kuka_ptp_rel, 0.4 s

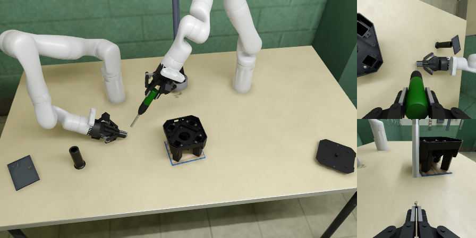R joints -44 58 -8 118 134 -60 -9, 359 -295 53, 1 88 -47, 100 -1 0, 2. L joints 84 27 56 95 -55 61 -10, 359 -140 282, 0 -50 -87, 0 -87 50, 31. Camera 1292 -143 1121, -68 7 -73, 12 99 -1

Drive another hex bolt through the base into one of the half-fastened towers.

R: GRIP(0.0)
L: PTP_REL {A1 -0.20, A2 0.51, A3 -0.19, A4 0.35, A5 -0.90, A6 -0.41, A7 0.79}
L: GRIP(20.9)
